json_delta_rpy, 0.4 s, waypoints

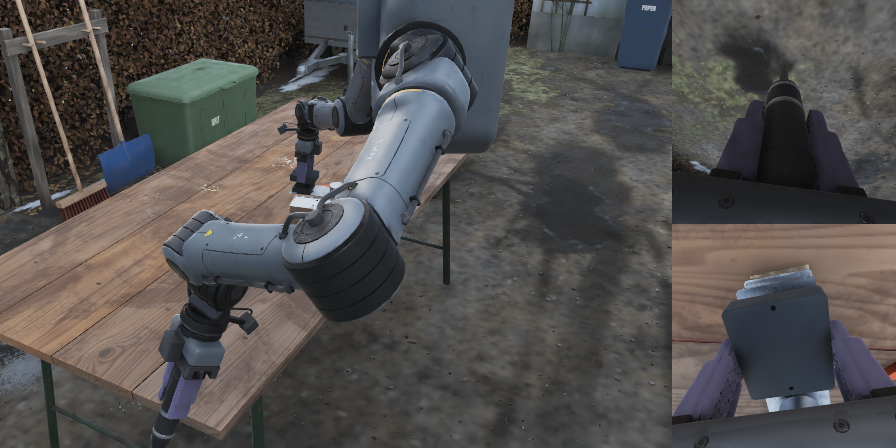R 243 -764 152, 7 -1 -100, -27 -96 -1, 68. L 405 370 293, 37 21 -90, -50 86 0, 33. Base. Camera 178 1063 975, -2 -88 -48, -100 2 0

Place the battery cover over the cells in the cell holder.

{"right": {"position": {"x": -2.0, "y": 2.0, "z": -18.0}, "rotation": {"roll": -0.7, "pitch": -2.4, "yaw": 0.0}, "grip": 0.62}, "left": {"position": {"x": -0.1, "y": 0.7, "z": 1.7}, "rotation": {"roll": 0.4, "pitch": -0.8, "yaw": 0.0}, "grip": 0.00}, "base": {"forward": -0.2, "left": -0.1, "turn_left": 0.0}}
